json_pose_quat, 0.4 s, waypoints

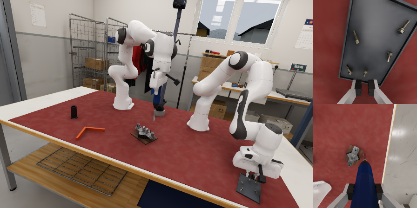R 510 97 361, 0 0 -100, 100 0 0, 34. L 520 651 32, 0 -1 -100, 0 -100 1, 11. Camera 1262 304 576, -90 -25 -35, -31 94 13
{"right": {"position": [0.510, 0.097, 0.361], "rotation": [0.001, -0.707, -0.707, 0.001], "gripper": 0.034}, "left": {"position": [0.520, 0.651, 0.032], "rotation": [0.003, 1.000, 0.000, -0.002], "gripper": 0.011}}

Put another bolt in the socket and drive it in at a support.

{"right": {"position": [0.510, 0.097, 0.362], "gripper": 0.024}, "left": {"position": [0.520, 0.651, 0.016], "rotation": [0.002, 1.000, 0.000, -0.001]}}
